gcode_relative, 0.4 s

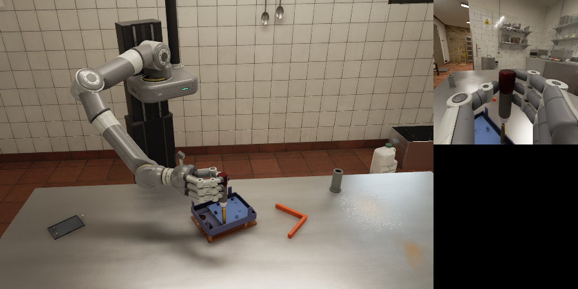R 717 -76 218, 78 63 6, 63 -78 0, 27, tips 0 -24 175, 30 27 178, 0 26 178, -30 23 177. Base. Camera 1544 -600 883, -75 47 -47, 53 84 -2

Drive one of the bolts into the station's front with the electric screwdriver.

G91 G1 X-0.7 Y0.2 Z3.7 A0.0 B0.0 C0.0 S12.0
